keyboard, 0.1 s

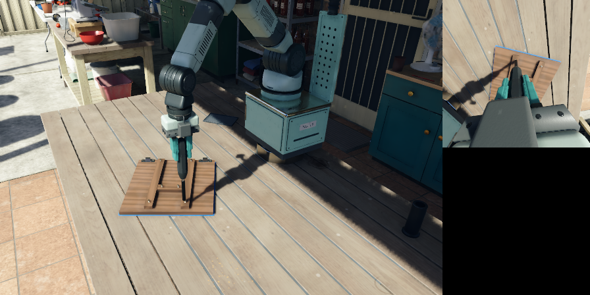R -113 525 886, -1 100 0, -91 -1 -41, 29. Camera 729, 0 49 87, 100 0 0

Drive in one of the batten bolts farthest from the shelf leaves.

> a1 r1 x29
